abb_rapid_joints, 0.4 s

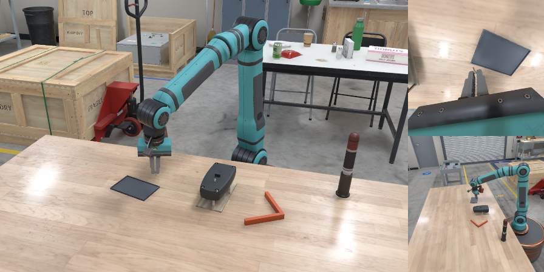R joints 25 1 112 -6 71 137, 564 -264 76, -10 -6 -99, 34 -94 2, 6. Camera 1648 191 787, -87 -23 -44, -26 97 1
MoveAbsJ [25.4,1.2,111.9,-6.0,70.7,136.7], vmax, fine, tool0;
g_MoveTo 5.9;

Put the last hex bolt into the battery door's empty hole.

MoveAbsJ [17.8,-0.2,111.7,-17.3,78.4,131.6], vmax, fine, tool0;
g_MoveTo 0.2;
